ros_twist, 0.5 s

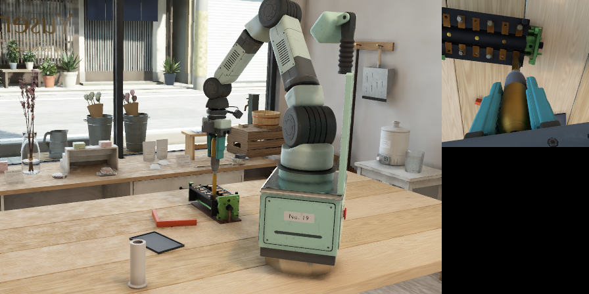R 330 -287 225, 0 0 -100, -86 51 0, 30. Camera -153 1513 623, 25 -95 -20, -97 -26 3

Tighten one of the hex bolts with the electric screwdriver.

twist: {linear: {x: -0.001, y: -0.001, z: -0.002}, angular: {x: 0.00, y: 0.00, z: 0.00}}
gripper: {position: 0.020}
